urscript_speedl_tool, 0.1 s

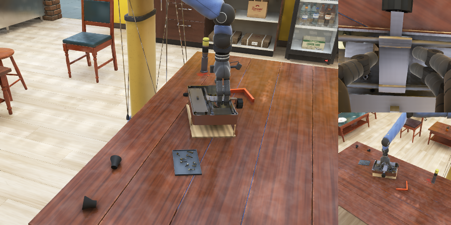R 233 645 1304, 5 100 -1, 4 -1 -100, 56, tips 0 -40 177, 15 38 178, -15 38 178. Base. Camera 757, 0 48 87, 100 -1 0

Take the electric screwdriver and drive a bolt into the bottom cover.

speedl(in_tool([0.000, 0.000, 0.000, 0.00, 0.00, 0.00]), a=5)
rq_move(151)
set_thumb([0.000, 0.000, 0.000])
set_index([0.000, 0.000, 0.000])
set_middle([0.000, 0.000, 0.000])
set_base([0.000, 0.000, 0.00])
